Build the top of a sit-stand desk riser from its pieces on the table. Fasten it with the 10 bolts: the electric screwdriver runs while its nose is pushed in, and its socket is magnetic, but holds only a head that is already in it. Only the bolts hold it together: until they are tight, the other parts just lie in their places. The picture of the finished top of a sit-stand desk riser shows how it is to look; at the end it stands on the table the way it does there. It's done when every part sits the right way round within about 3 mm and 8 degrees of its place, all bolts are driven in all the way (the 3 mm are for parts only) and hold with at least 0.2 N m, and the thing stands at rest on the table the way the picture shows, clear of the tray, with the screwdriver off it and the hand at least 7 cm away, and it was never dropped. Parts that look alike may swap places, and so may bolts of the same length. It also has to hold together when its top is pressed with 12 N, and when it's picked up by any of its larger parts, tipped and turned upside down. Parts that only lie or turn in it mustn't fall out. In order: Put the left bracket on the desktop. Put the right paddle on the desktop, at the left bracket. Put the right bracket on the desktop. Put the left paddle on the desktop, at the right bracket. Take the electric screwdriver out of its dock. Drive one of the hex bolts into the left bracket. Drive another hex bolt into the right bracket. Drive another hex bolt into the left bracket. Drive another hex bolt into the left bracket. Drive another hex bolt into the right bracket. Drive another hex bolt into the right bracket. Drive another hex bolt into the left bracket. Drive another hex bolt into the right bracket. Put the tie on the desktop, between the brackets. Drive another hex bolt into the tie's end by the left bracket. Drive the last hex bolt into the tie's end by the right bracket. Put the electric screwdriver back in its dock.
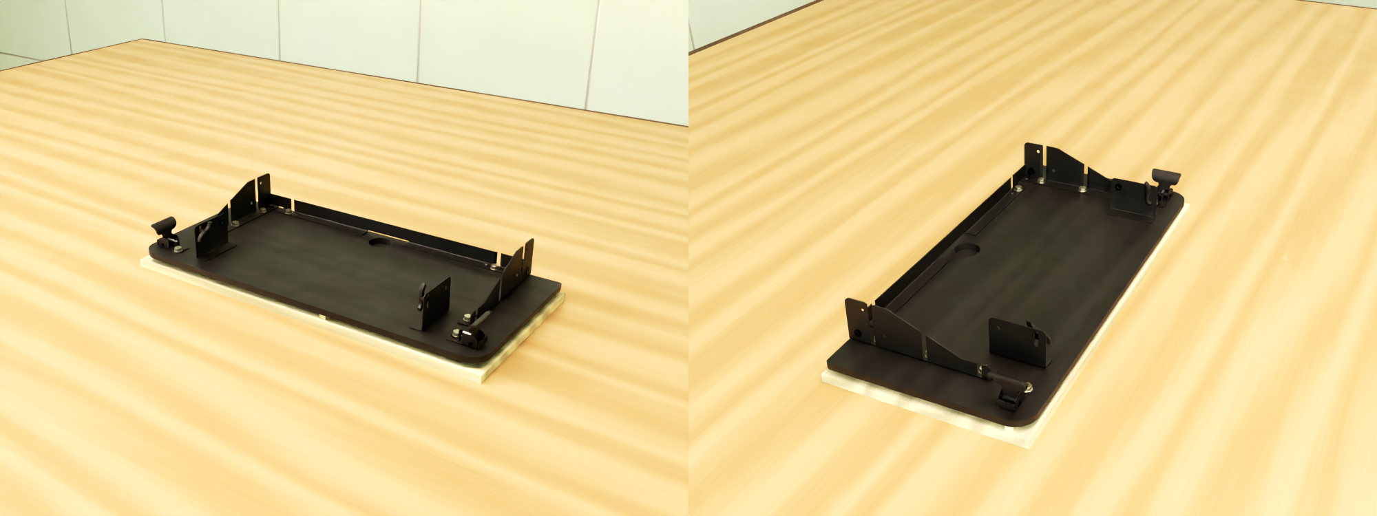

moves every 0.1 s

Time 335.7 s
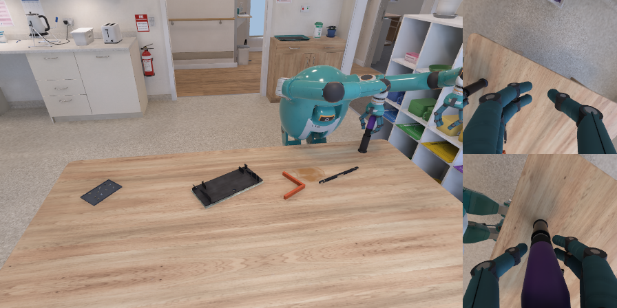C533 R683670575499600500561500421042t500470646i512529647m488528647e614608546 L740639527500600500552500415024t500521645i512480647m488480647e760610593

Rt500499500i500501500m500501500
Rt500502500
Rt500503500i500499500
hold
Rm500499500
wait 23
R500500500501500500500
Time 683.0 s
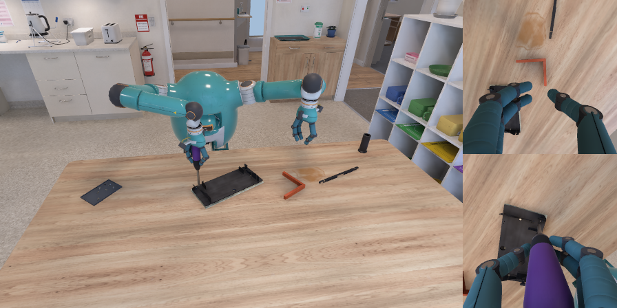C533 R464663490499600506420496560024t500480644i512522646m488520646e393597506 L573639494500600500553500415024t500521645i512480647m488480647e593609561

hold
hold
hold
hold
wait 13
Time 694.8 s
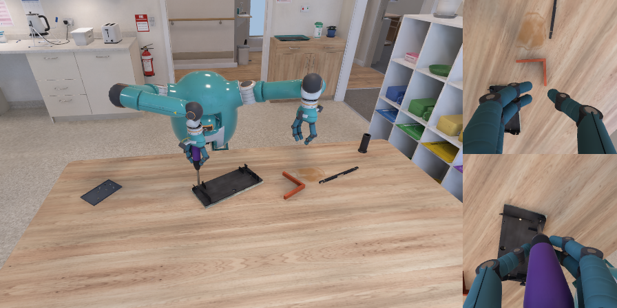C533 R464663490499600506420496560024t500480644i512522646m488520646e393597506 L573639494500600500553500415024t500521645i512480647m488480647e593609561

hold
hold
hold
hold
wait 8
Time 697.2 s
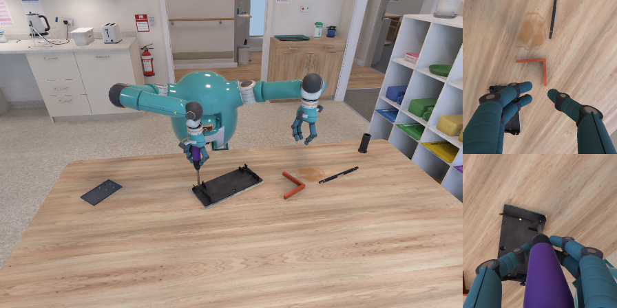C533 R464663490499600506420496560024t500480644i512522646m488520646e393597506 L573639494500600500553500415024t500521645i512480647m488480647e593609561

hold
hold
hold
hold
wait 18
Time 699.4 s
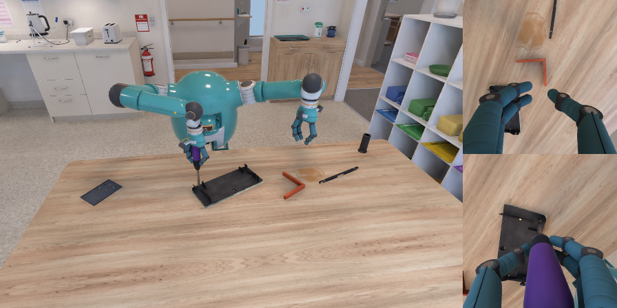C533 R464663490499600506420496560024t500480644i512522646m488520646e393597506 L573639494500600500553500415024t500521645i512480647m488480647e593609561

hold
hold
hold
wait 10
R499500500
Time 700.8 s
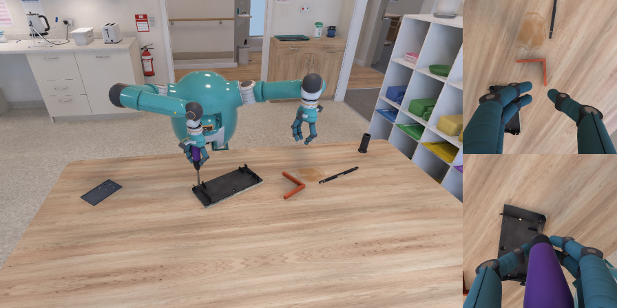C533 R464663490499600506420496560024t500480644i512522646m488520646e393597506 L573639494500600500553500415024t500521645i512480647m488480647e593609561

R499502499
R499504498
R499504499
R500503500
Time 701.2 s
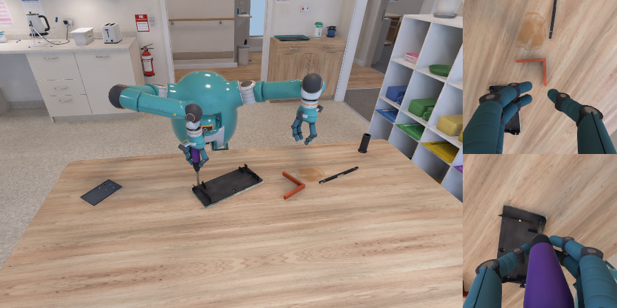C533 R464665489499600506420496560024t500480644i512522646m488520646e393598505 L573639494500600500553500415024t500521645i512480647m488480647e593609561

R500503500
R500503500
R500503500
R500502500
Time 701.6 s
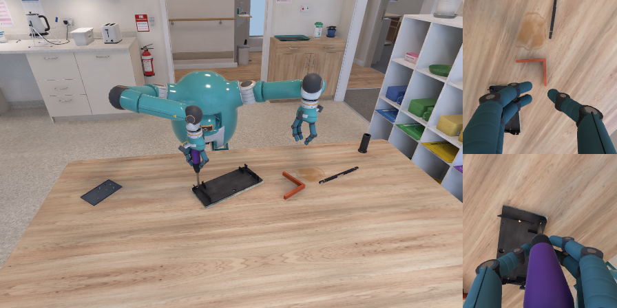C533 R464667489499600506420496560024t500480644i512522646m488520646e393599505 L573639494500600500553500415024t500521645i512480647m488480647e593609561

R500501500
hold
R500500500
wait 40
R500501500
R500504500
R500506501e501499500
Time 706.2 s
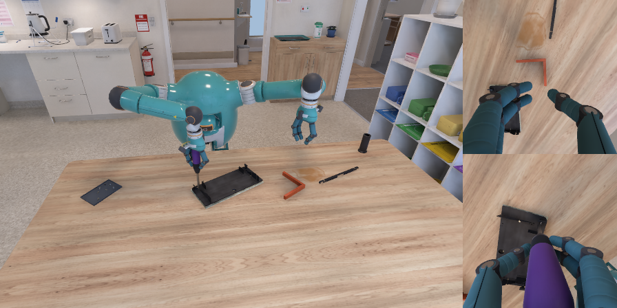C533 R464667489499600506420496560024t500480644i512522646m488520646e393599505 L573639495500600500553500415024t500521645i512480647m488480647e593609561

hold
hold
hold
hold
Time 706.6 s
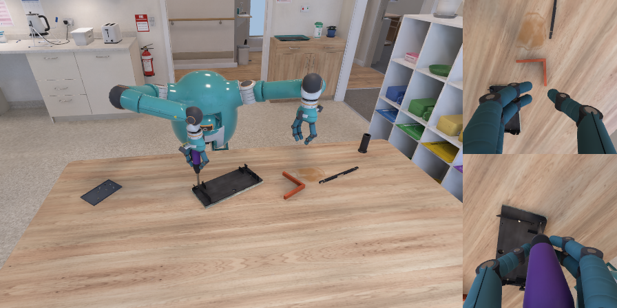C533 R464668489499600506420496560024t500480644i512522646m488520646e393599505 L573639495500600500553500415024t500521645i512480647m488480647e593609561

hold
hold
hold
hold
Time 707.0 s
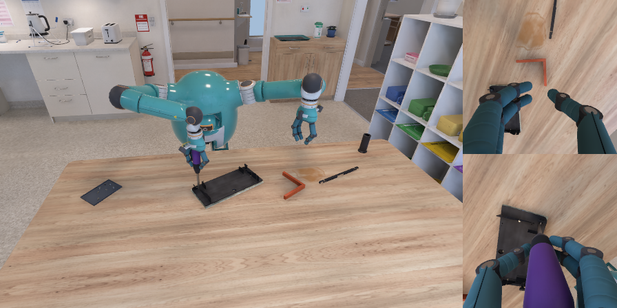C533 R464668489499600506420496560024t500480644i512522646m488520646e393599505 L573639495500600500553500415024t500521645i512480647m488480647e593609561

hold
hold
hold
hold
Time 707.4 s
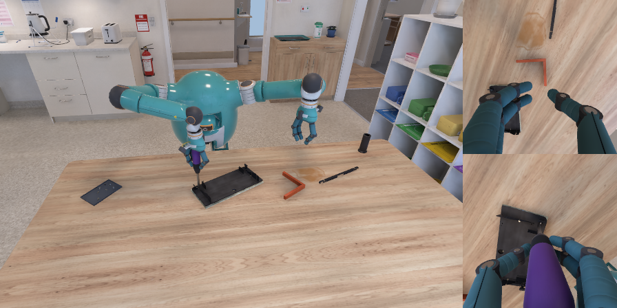C533 R464668489499600506420496560024t500480644i512522646m488520646e393599505 L573639495500600500553500415024t500521645i512480647m488480647e593609561

R499507500
R499514500
R499515500
R499515500t500526487i500476491m500479492
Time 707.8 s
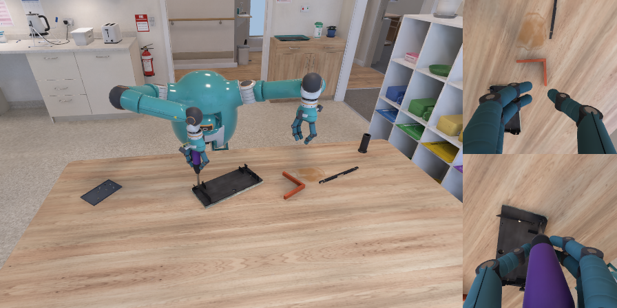C533 R464668489500600506420496560023t500481643i512522645m488520645e393599505 L573639495500600500553500415024t500521645i512480647m488480647e593608561

hold
hold
hold
hold
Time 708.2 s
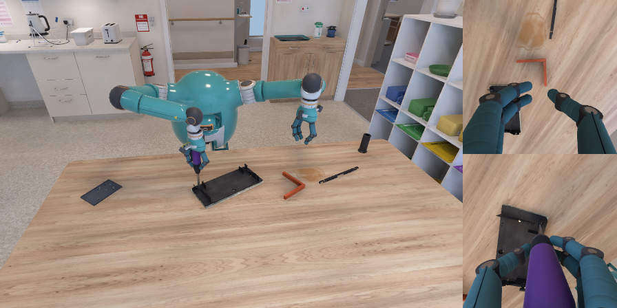C533 R464668489500600506420496560023t500481643i512523645m488520645e393599505 L573639495500600500553500415024t500521645i512480647m488480647e593609561

hold
hold
hold
hold
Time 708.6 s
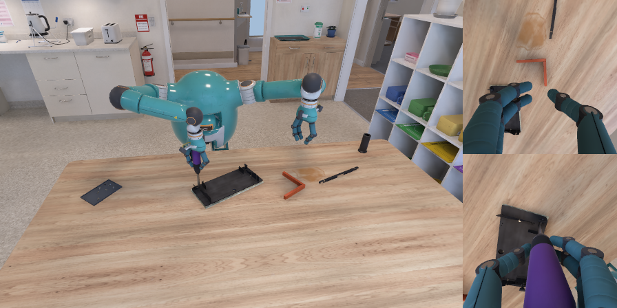C533 R464668489500600506420496560023t500481643i512523645m488520645e393599505 L573639495500600500553500415024t500521645i512480647m488480647e593609561

hold
hold
hold
hold
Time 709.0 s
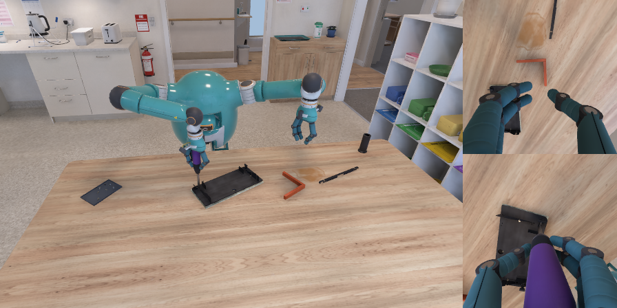C533 R464668489500600506420496560023t500481643i512523646m488520645e393599505 L573639495500600500553500415024t500521645i512480647m488480647e593609561

hold
hold
hold
hold
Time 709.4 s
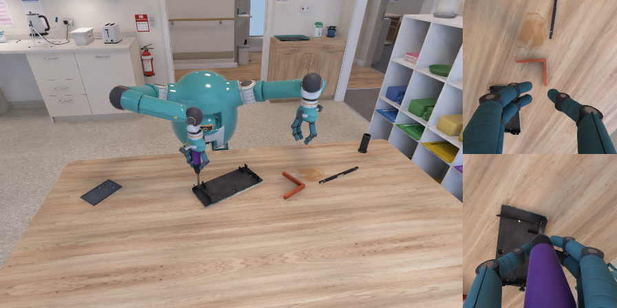C533 R464668489500600506420496560023t500481643i512523646m488520645e393599505 L573639495500600500553500415024t500521645i512480647m488480647e593609561

hold
hold
hold
hold
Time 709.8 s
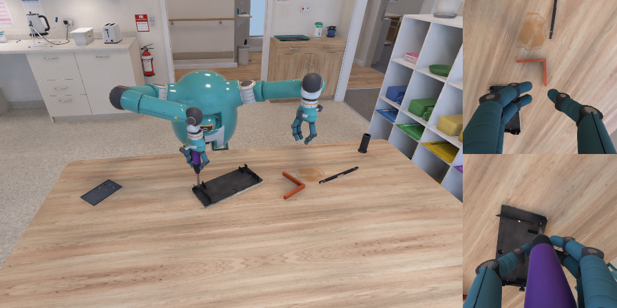C533 R464668489500600506420496560023t500481643i512523646m488521645e393599505 L573639495500600500553500415024t500521645i512480647m488480647e593609561

hold
hold
hold
hold
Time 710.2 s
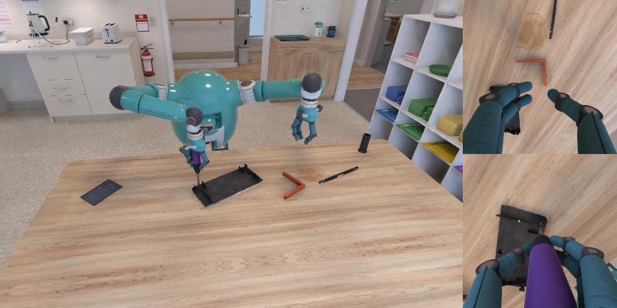C533 R464668489499600506420496560023t500481643i512523646m488521645e393599505 L573639495500600500553500415024t500521645i512480647m488480647e593608561

hold
hold
hold
hold
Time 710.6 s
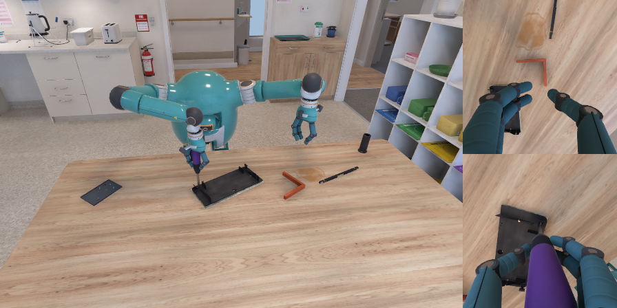C533 R464668489499600506420496560023t500481643i512523646m488521645e393599505 L573639495500600500553500415024t500521645i512480647m488480647e593608561

hold
hold
hold
hold
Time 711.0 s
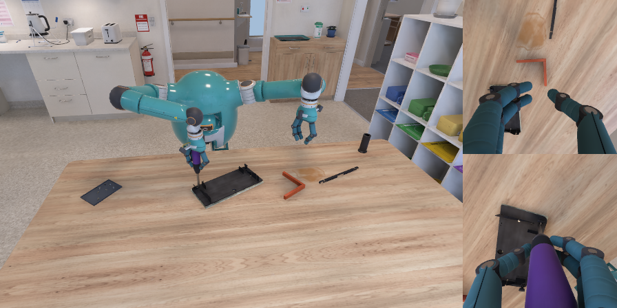C533 R464668490499600506420496560023t500481643i512523646m488521645e393600505 L573639495500600500553500415024t500521645i512480647m488480647e593608561

hold
hold
hold
hold
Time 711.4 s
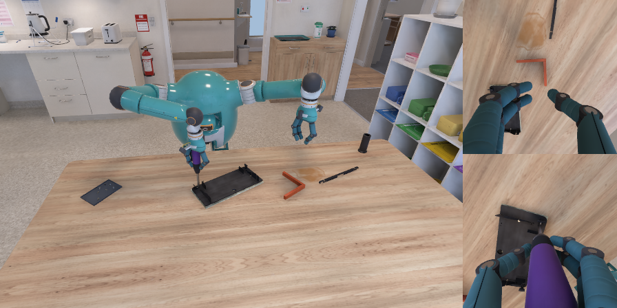C533 R464668490499600506420496560023t500481643i512523646m488521645e393600505 L573639495500600500553500415024t500521645i512480647m488480647e593608561

hold
hold
hold
hold
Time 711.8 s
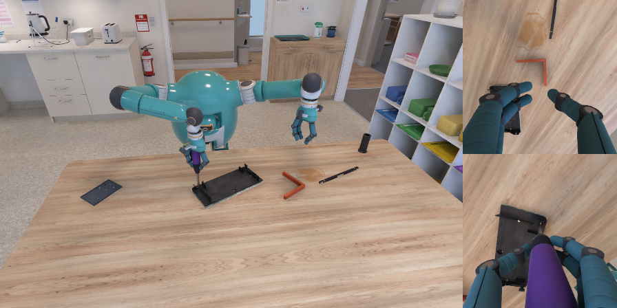C533 R464669490499600506420495560023t500481643i512523646m488521645e393600505 L573639495500600500553500415024t500521645i512480647m488480647e593608561

hold
hold
hold
hold
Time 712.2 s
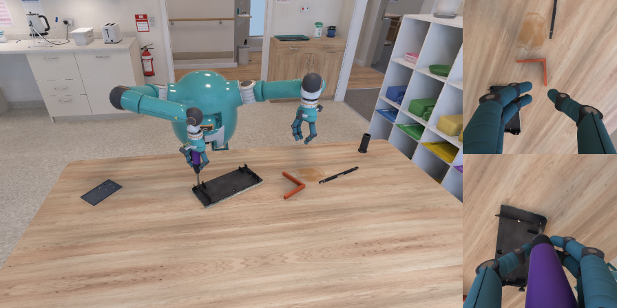C533 R464669490499600506420495560023t500481643i512523646m488521645e394600505 L573639495500600500553500415024t500521645i512480647m488480647e593608561

hold
hold
hold
hold
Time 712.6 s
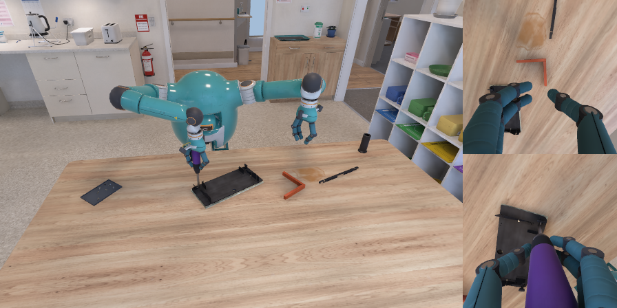C533 R464669490499600506420495560023t500481643i512523646m488521645e394600505 L573639495500600500553500415024t500521645i512480647m488480647e593608561

hold
hold
hold
hold
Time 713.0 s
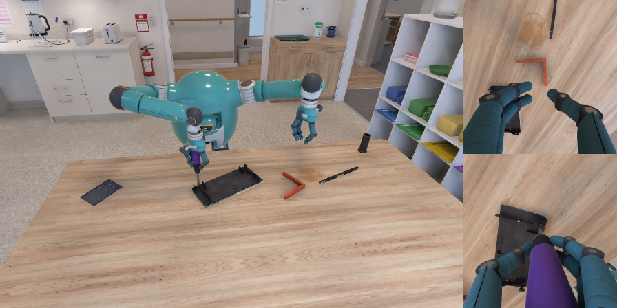C533 R464669490499600506420495560023t500481643i512523646m488521645e394600505 L573639495500600500553500415024t500521645i512480647m488480647e593608561

hold
hold
hold
hold
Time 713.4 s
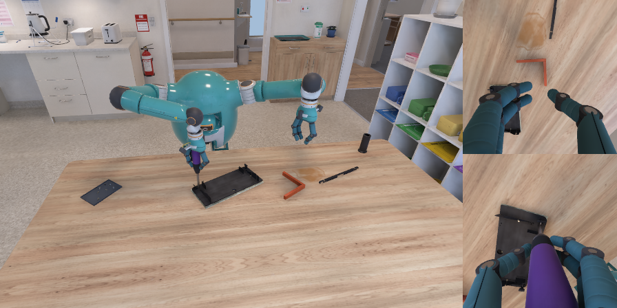C533 R464669490499600507420495560023t500481643i512523646m488521645e394600505 L573639495500600500553500415024t500521645i512480647m488480647e593608561

hold
hold
hold
hold
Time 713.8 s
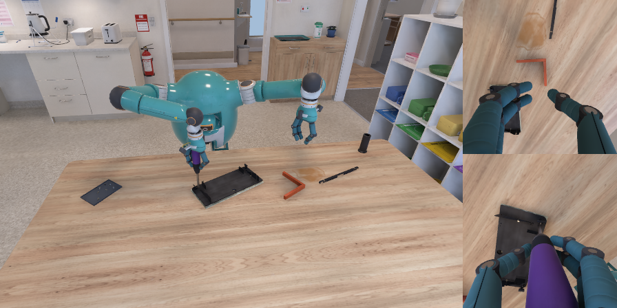C533 R464669490499600507420495560024t500482643i512523646m488521645e394600505 L573639495500600500553500415024t500521645i512480647m488480647e593608561

hold
hold
hold
hold
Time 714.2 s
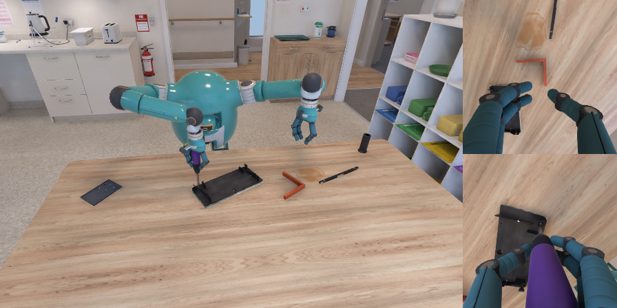C533 R464669490499600507420495560024t500482643i512523646m488521645e394600505 L573639495500600500553500415024t500521645i512480647m488480647e593608561

hold
hold
hold
hold
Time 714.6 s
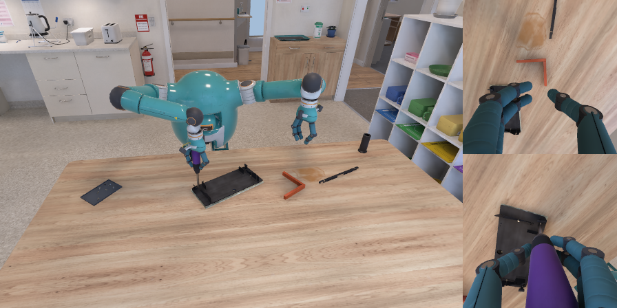C533 R464669490499600507420495560024t500482643i512524646m488521645e394600505 L573639495500600500553500415024t500521645i512480647m488480647e593608561

hold
hold
hold
hold
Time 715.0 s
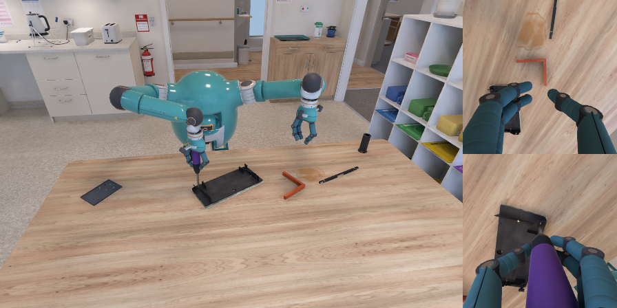C533 R464669490499600507420495560024t500482643i512524646m488521645e394600505 L573639495500600500553500415024t500521645i512480647m488480647e593608561

hold
hold
hold
hold
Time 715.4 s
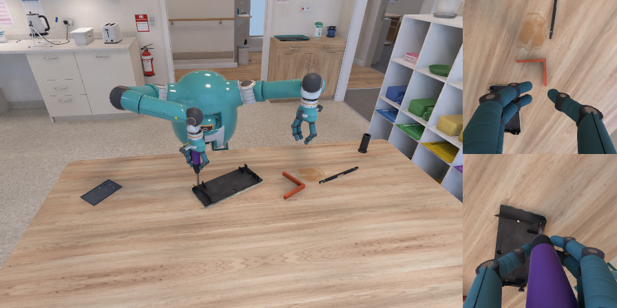C533 R464669490499600507420495560024t500482643i512524646m488521645e394600505 L573639495500600500553500415024t500521645i512480647m488480647e593608561

hold
hold
hold
R499511498
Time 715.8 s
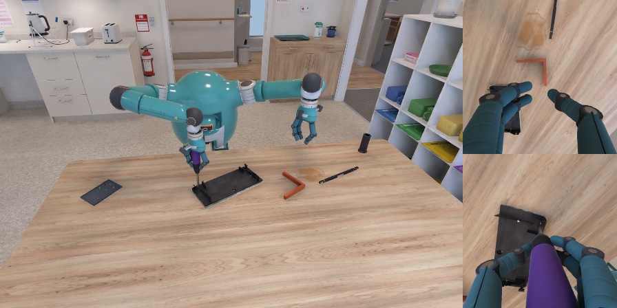C533 R464669490499600507420495560024t500482643i512524646m488521645e394600505 L573639495500600500553500415024t500521645i512480647m488480647e593608561

R499508499
R499504499
R499500499
R499499499
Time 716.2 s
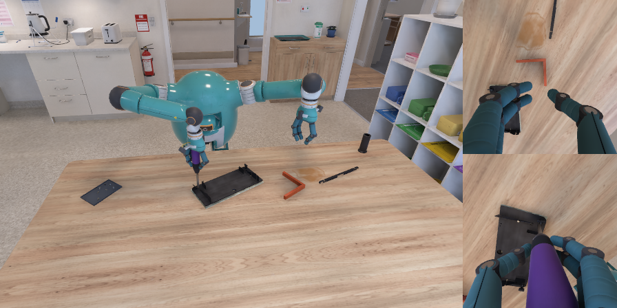C533 R464668489499600507420495560024t500481643i512523646m488521646e393599505 L573639495500600500553500415024t500521645i512480647m488480647e593609561

hold
hold
R501502500
hold
hold
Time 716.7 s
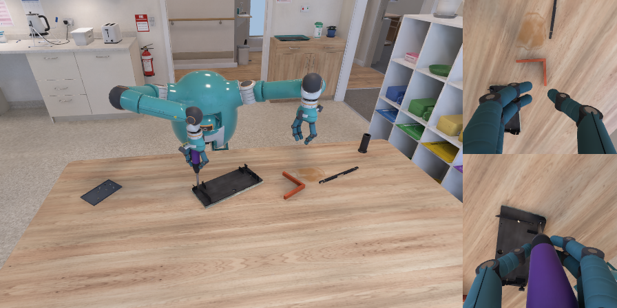C533 R464668489499600506420495560024t500481643i512523646m488521646e393599505 L573639495500600500553500415024t500521645i512480647m488480647e593608561

hold
hold
hold
hold
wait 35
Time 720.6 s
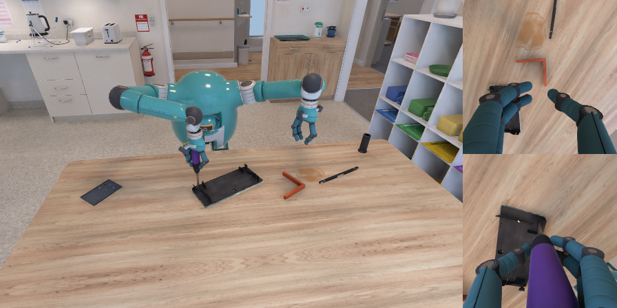C533 R464668489499600506420495560024t500481643i512523646m488521646e393599505 L573639495500600500553500415024t500521645i512480647m488480647e593608561

hold
hold
hold
hold
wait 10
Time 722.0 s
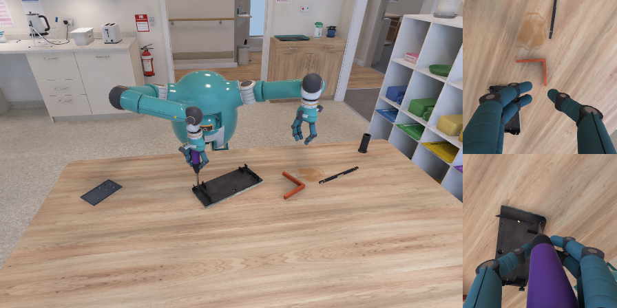C533 R464668489499600506420495560024t500481643i512523646m488521646e393599505 L573639495500600500553500415024t500521645i512480647m488480647e593608561

hold
hold
hold
hold
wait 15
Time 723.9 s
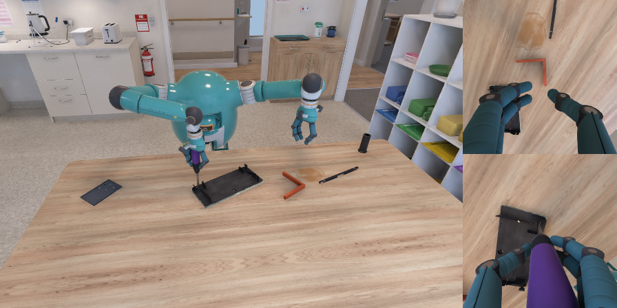C533 R464668489499600506420495560024t500481643i512523646m488521646e393599505 L573639495500600500553500415024t500521645i512480647m488480647e593608561

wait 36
Rt500525488
hold
hold
hold
hold
hold
hold
hold
hold
hold
hold
hold
hold
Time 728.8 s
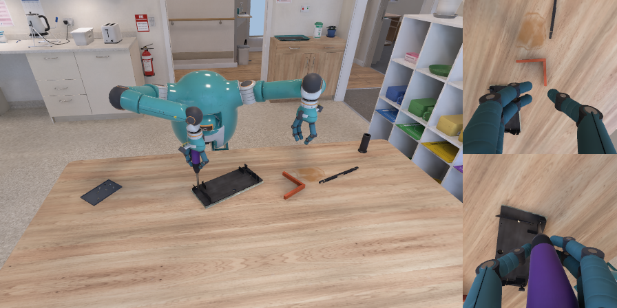C533 R464668489499600506420495560024t500481643i512523646m488521646e393599505 L573639495500600500553500415024t500521645i512480647m488480647e593608561

hold
hold
hold
hold
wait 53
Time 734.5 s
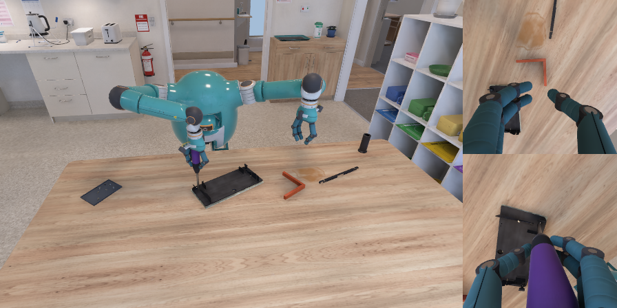C533 R464668489499600506420495560024t500481643i512523646m488521646e393599505 L573639495500600500553500415024t500521645i512480647m488480647e593608561

hold
hold
hold
hold
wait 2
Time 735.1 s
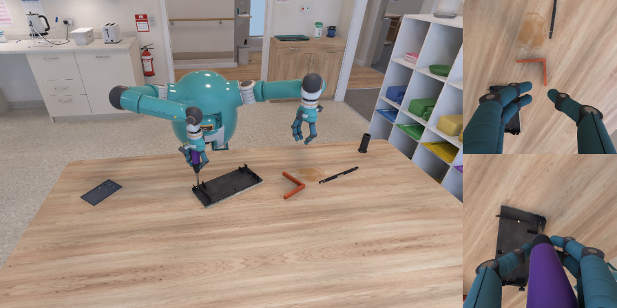C533 R464668489499600506420495560024t500481643i512523646m488521646e393599505 L573639495500600500553500415024t500521645i512480647m488480647e593608561

hold
hold
hold
hold
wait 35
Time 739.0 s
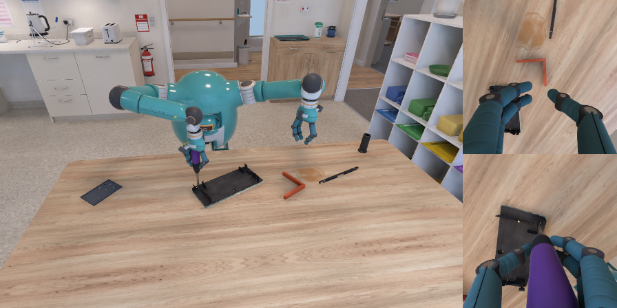C533 R464668489499600506420495560024t500481643i512523646m488521646e393599505 L573639495500600500553500415024t500521645i512480647m488480647e593608561

hold
hold
hold
hold
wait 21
